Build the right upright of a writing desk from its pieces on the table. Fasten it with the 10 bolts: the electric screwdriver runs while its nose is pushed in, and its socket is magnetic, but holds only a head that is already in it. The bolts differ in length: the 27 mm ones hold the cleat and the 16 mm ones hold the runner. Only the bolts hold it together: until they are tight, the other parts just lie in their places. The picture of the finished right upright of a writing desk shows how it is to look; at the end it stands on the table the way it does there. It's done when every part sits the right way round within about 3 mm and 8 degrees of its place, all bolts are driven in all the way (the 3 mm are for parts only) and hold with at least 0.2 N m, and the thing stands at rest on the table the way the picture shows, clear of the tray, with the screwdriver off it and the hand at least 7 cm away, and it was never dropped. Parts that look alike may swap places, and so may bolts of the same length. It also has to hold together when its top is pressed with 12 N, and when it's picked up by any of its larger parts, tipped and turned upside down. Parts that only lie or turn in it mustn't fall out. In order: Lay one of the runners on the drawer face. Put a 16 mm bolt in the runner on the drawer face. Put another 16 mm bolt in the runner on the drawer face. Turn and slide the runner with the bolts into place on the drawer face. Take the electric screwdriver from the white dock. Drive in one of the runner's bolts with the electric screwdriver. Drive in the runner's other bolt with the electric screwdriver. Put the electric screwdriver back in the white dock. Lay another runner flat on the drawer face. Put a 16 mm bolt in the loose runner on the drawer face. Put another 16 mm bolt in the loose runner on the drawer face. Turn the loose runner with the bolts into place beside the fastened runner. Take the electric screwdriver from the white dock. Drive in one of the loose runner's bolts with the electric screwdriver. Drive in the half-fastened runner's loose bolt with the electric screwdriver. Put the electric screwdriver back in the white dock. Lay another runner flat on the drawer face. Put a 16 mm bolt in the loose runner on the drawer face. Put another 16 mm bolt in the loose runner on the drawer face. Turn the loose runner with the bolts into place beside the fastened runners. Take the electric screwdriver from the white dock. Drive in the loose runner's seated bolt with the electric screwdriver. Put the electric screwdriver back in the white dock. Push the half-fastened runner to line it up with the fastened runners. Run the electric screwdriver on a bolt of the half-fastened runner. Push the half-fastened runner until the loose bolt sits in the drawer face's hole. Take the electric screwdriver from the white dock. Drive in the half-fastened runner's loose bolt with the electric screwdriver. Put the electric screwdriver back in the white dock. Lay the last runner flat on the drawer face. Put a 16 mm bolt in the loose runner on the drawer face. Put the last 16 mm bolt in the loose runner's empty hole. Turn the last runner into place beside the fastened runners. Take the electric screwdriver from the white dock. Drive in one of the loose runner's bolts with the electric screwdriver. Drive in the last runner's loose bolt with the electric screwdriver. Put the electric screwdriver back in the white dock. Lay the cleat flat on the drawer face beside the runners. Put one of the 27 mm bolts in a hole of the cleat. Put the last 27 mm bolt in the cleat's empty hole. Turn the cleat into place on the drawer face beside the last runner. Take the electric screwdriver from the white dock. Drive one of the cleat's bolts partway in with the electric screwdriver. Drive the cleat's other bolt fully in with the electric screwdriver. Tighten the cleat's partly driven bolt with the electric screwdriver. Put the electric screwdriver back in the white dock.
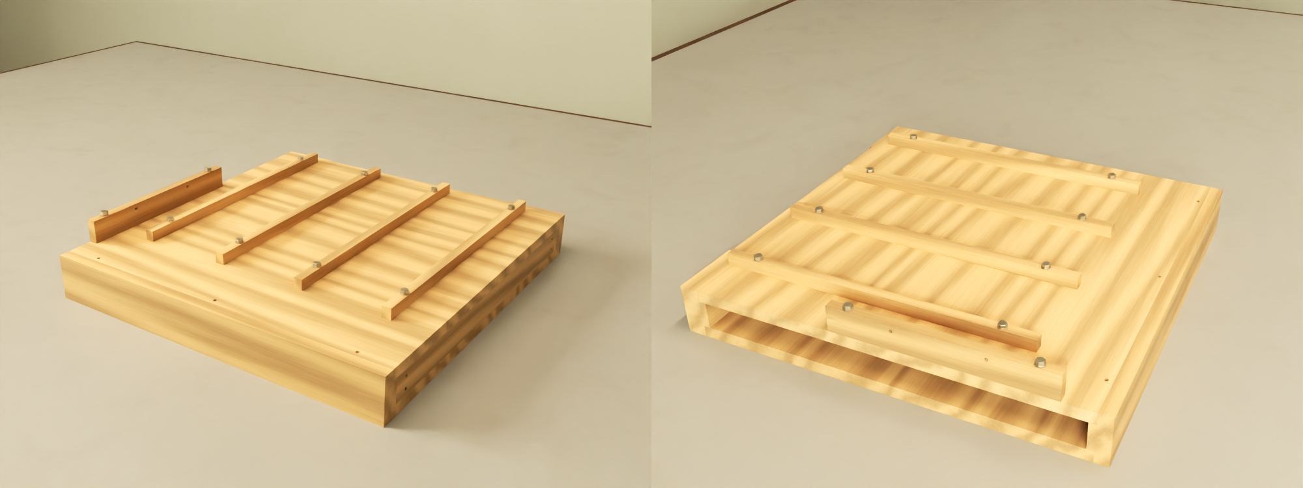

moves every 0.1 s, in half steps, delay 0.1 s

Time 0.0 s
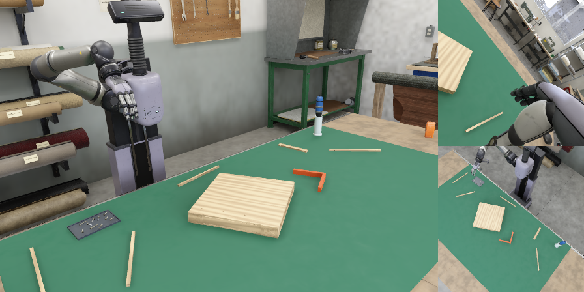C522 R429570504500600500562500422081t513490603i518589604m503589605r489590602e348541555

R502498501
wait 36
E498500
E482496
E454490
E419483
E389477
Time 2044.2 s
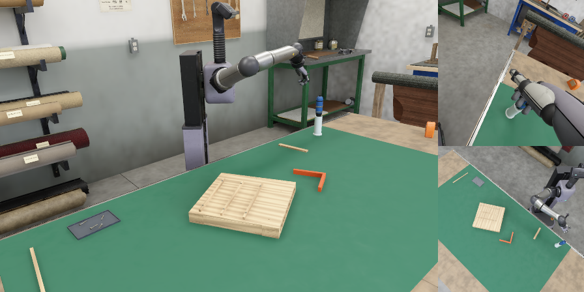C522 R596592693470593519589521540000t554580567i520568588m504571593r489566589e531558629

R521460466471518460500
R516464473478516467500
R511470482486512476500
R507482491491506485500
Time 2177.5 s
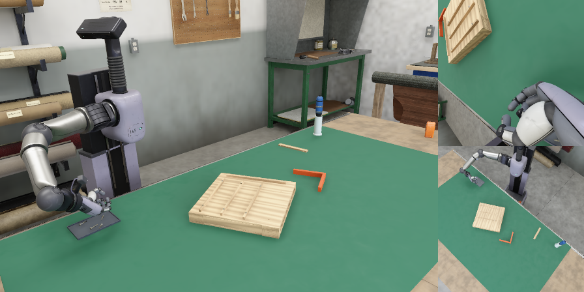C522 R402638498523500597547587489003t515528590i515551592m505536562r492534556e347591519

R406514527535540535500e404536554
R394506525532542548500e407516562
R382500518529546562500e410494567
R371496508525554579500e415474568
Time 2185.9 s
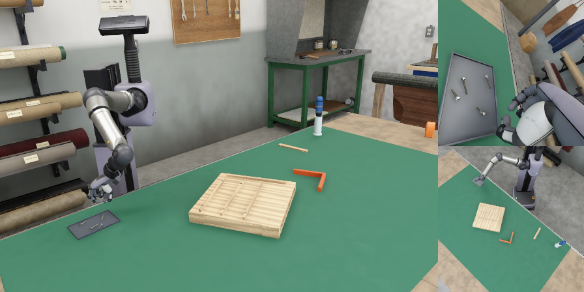C522 R393654510501600500400501504003t515528590i515551592m505536562r492534556e383574567

R496528504
hold
hold
hold
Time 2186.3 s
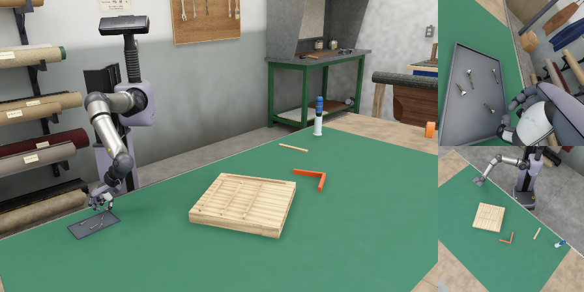C522 R392660510500600500400500504003t515528590i515551592m505536562r492534556e383576566

hold
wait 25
R502500492500498500500
R504504480500492500500
R506510474500490500500
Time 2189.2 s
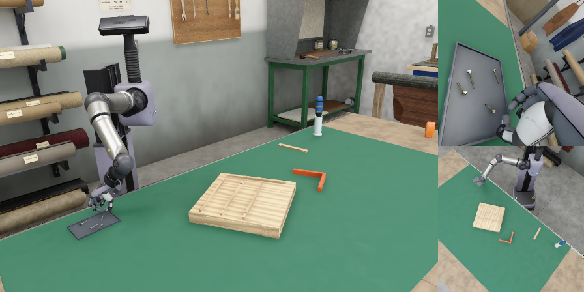C522 R392660509501600500400501504003t515528590i515551592m505536562r492534556e384577566

R506514474500490500500
R504516482
R502516490
R502512496500498500500
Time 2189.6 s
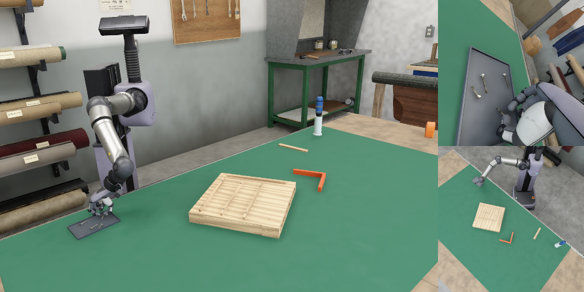C522 R393663505501600500400501499003t515528590i515551592m505536562r492534556e385580565

hold
hold
R500500502
hold
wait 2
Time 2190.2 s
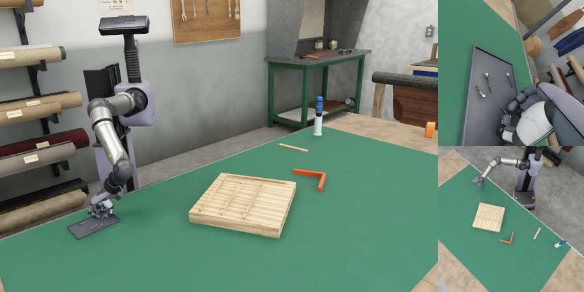C522 R393664505501600500400501498003t515528590i515551592m505536562r492534556e386582564

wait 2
R502500502
hold
R502502502
hold
R500502502t500501499i500498499r500500499
Rt500503498i501496498m500500499r500500498
Rt500506497i501494497m500500497r500500497
Ri501495498
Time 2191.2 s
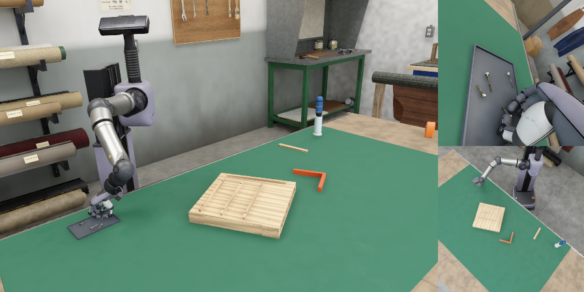C522 R393665505501600500400501498000t515530589i516549590m505536561r492534555e386582564

Rt500503499m500500497r500500498
Rt500503500i500497500m500500497r500500498
Rr500500498
Rt501503499i501497499m500500497r500500498
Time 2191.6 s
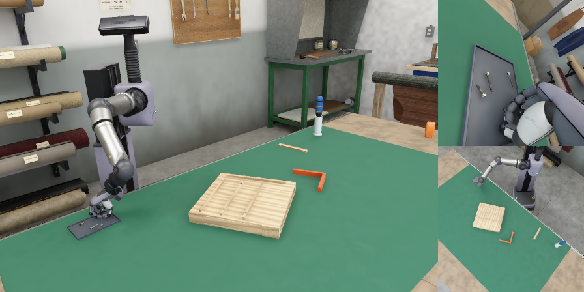C522 R393665505501600500400501498000t515533588i516545590m506537557r492534552e386582564

R500500502t501504499i501496499r500500498
Rt500502499i500498499m500500498r500500498
Rt500501500i500499500m500501498r500501498
Rm500501500
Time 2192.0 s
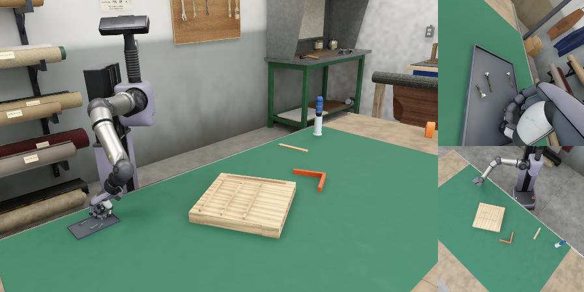C522 R393665505501600500400501498000t515533589i516545590m506537555r492534550e386582564

Rt500503499i500498499r500501500
Rt501504498i501496498r500501499
R502500502m500500499
Rt501505499
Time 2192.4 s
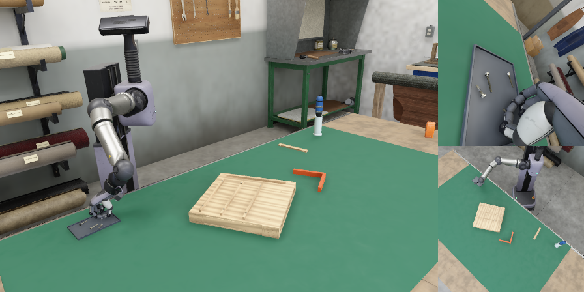C522 R393665505501600500400501498000t515534589i516545590m506538555r492535548e386582564

Rm500500498r500501499
hold
hold
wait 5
Rt501504498e468538500
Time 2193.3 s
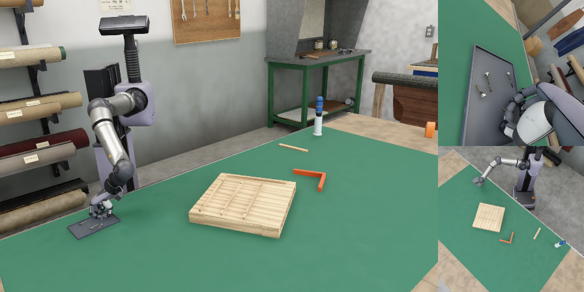C522 R393665505501600500400501498000t515534589i517545591m506538553r492536547e386582564

hold
hold
hold
Ri500495497
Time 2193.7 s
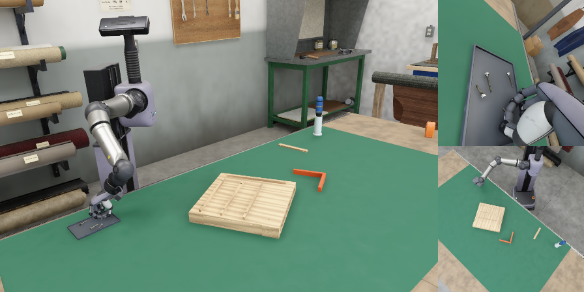C522 R393665505501600500400501498000t515534589i517545591m506538553r492536547e382586564

hold
hold
hold
hold
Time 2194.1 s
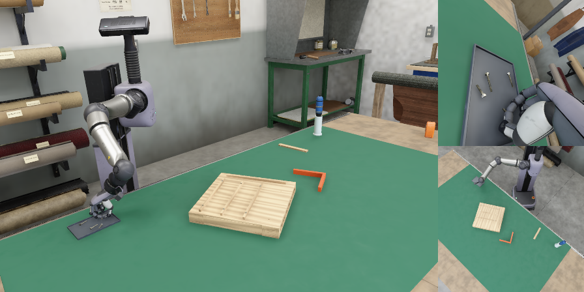C522 R393665505501600500400501498000t515534589i516545591m506537553r492536547e382587564

hold
Rt501503499i501497498
Rt500502499i500497499
Ri500498499m500500501
R500496502t500501500r500499501
R502490502i500499499m500500502
R502482502m500500502r500499502
R500474502t500501500m500500502r500499502
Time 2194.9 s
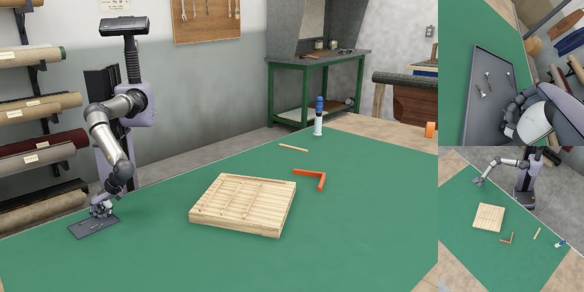C522 R393664505501600501400501498000t515534589i516545591m506537554r492536548e381587564

R500470502i500499500m500500502
R500472500r500500502
Rm500499502
Rr500500501
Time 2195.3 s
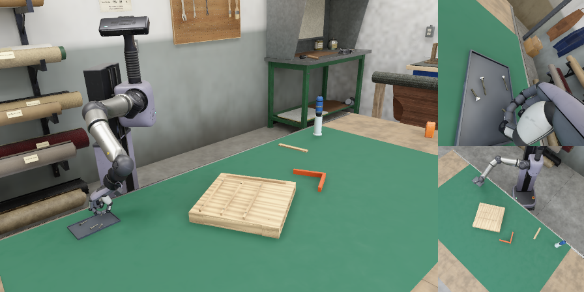C522 R393660505501600500400501498000t515534590i516545591m506537556r492535550e380585565

hold
hold
hold
R502498502
Rr500500501
hold
hold
Rm500500501
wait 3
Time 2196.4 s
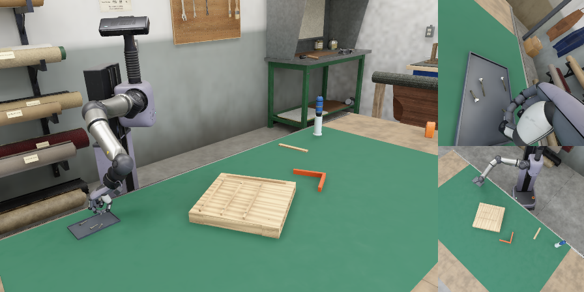C522 R393660505501600500400501498000t515534590i516545591m506536558r492535552e380585565

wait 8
E512500
E538499
Ri500498499 E572498
E604496
E627496
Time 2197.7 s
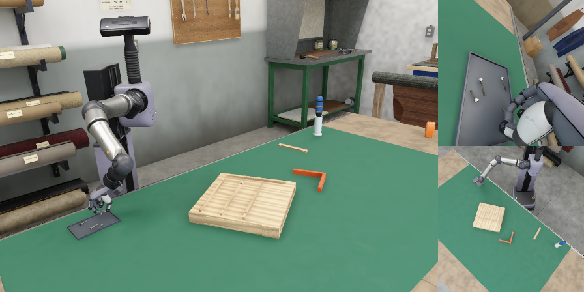C522 R393660505501600500400501498000t515534590i516545591m506536558r492535552e380585565

E637495
E634495
E617496
E588497
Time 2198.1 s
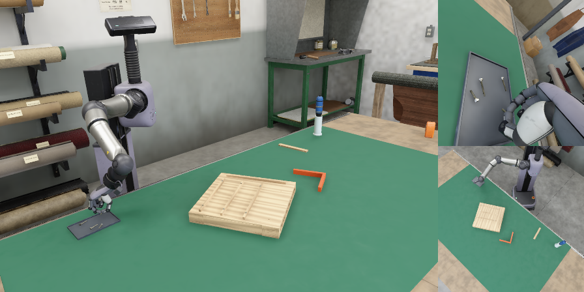C522 R393660505501600500400501498000t515534590i516545591m506536558r492535552e380585565

E552498
Rt499501500
hold
hold
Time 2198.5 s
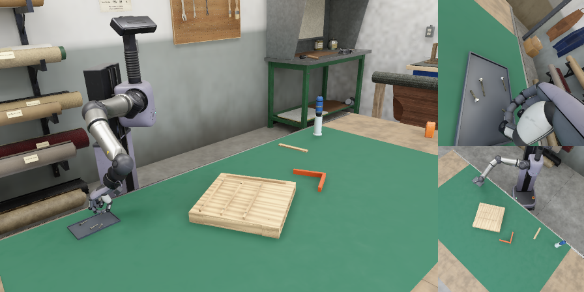C522 R393660505501600500400501498000t515534590i516545591m506536558r492535552e380585565

hold
hold
hold
hold
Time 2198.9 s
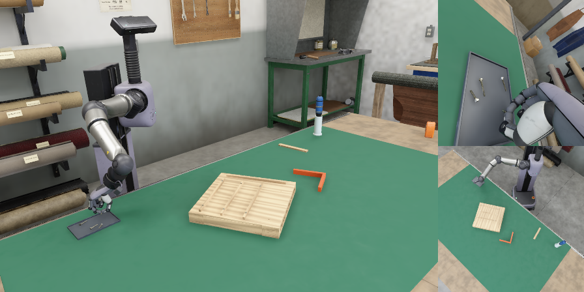C522 R393660505501600500400501498000t514534590i516545591m506536558r492535552e380585565

hold
R499496503
R499476503
R501448504
R504422507500496500500
R508410512501490502500
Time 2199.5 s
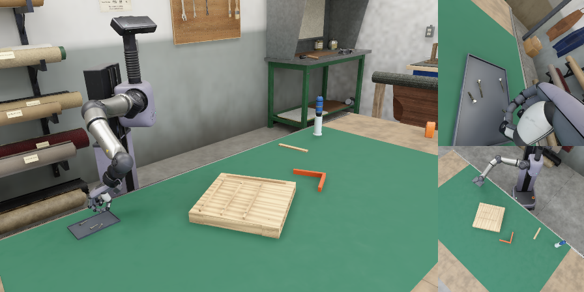C522 R393657505501600500400501498000t514534590i516545591m506536558r492535552e379583565

R517424515502482503500
R526450519502474503500t501501499i500499500
R533474521502468503500
R538486521504464502500
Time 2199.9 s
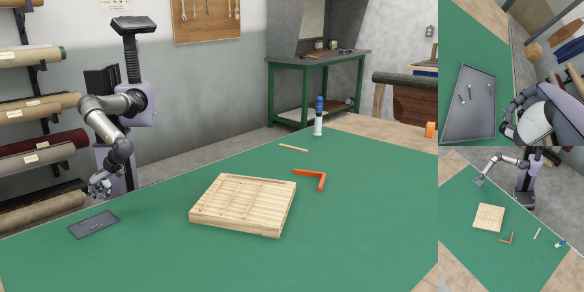C522 R395645507500600501400500490000t514533590i516545591m506536558r492535552e376579567

R539492522504462502500
R539496522504462502500
R539498522504464502500
R539498522504464502500
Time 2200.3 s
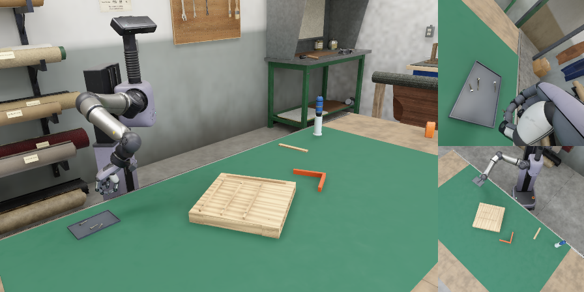C522 R401643510498600503404499471000t515534590i516545591m506536558r492535552e374576569

R539498522504464502500
R540498524504462502500
R540498524504462502500
R537498524504464502500
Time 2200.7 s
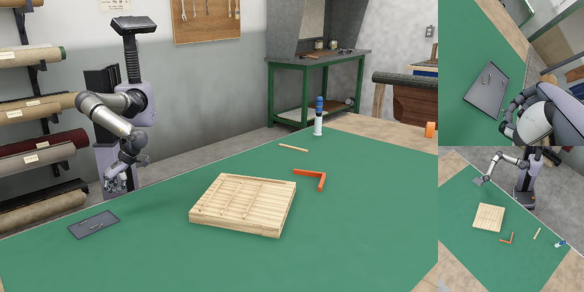C522 R407643513496600504412498452000t515534590i516545591m506536558r492535552e373575569

R537498524504464502500
R537498524504464502500
R538498525504464502500
R538498525504462502500
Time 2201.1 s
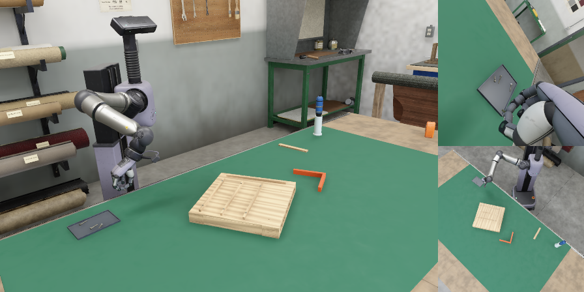C522 R413643517493600505423498436000t515534590i516545591m506536558r492535552e373575570

R538498525504462502500
R537498524504462502500i500498499
R539498522504464502500
R539498522502464503500
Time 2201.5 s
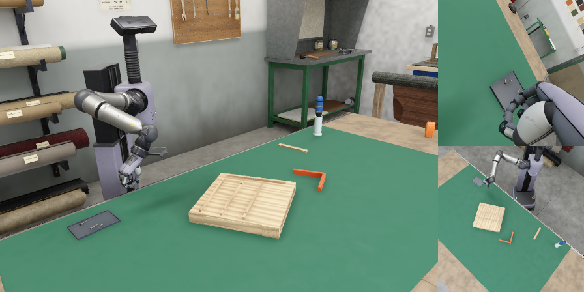C522 R419643521491599506438499421000t515534590i516545591m506536558r492535552e372574570

R540498524504464502500
R541498526504464502500
R545496528503464501500
R550496532501462502500
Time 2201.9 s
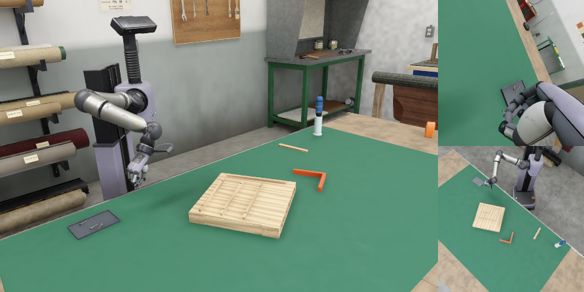C522 R425643524488599506455500411000t515533590i516545591m506536558r492535552e373574570

R557496536499462503500
R563496542501462504500e521508489
R569496543501464504500
R572498544501464504500
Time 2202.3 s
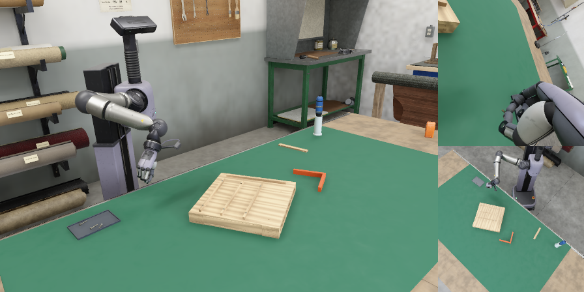C522 R433643529486599503474500403000t515533590i516545591m506536558r492535552e374575569

R573498545501464504500
R573498545501464504500
R573498545501462504500
R575498544499462503500
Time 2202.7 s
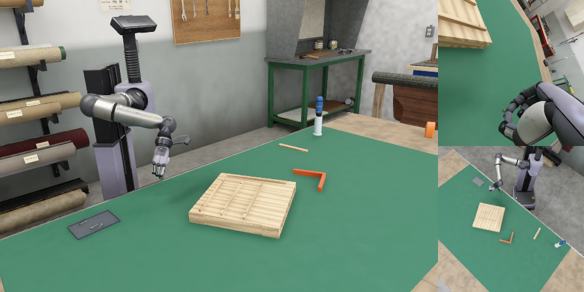C522 R444642536483599501494500400000t515533590i516545591m506536558r492535552e379579566

R575498544499462503500
R573498545499464503500
R574500547501464504500e544554488
R578500549501464504500
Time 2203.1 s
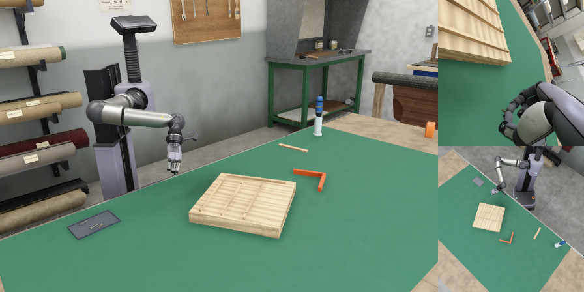C522 R456642543481598497514500401000t515533590i516545591m506536558r492535552e385585564

R581500550499464503500
R583498553498462504500e559550495
R584498555497462502500
R585500557497462502500e566540502
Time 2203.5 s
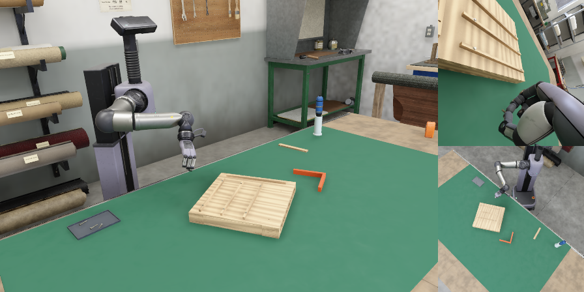C522 R468643550480598493534500406000t515533590i516545591m506536558r492535552e393594562

R585500557498464504500
R587498556498464504500e573530509
R589496556498464504500
R589494556497462502500
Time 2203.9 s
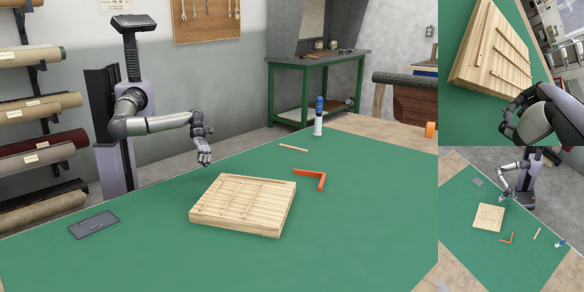C522 R481643559480597488552500415000t515533590i516545591m506536558r492535552e404600563

R591496558497462502500t499501500
R590496561497462502500
R593496561497462502500
R597494563497462502500
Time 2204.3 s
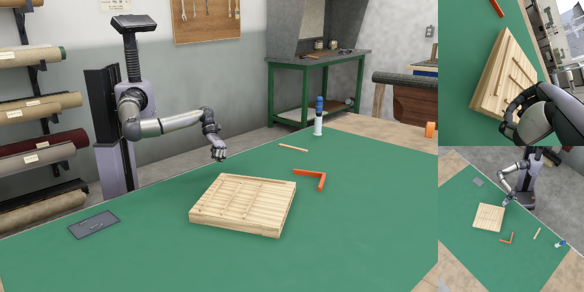C522 R495642567481597482568500427000t514533590i516545591m506536558r492535552e416604566

R599496564496464501500
R602496565496464501500
R602498565496464501500e580514548
R602498565496462501500
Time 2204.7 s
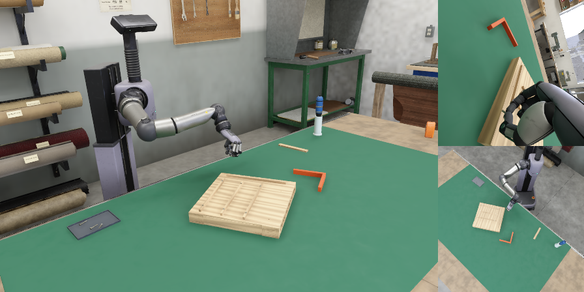C522 R511642577484596477581500442000t514533590i516545591m506536558r492535552e429607572

R596500562497464502500t501502499
R585498557497466499500
R561498541497476499500
hold
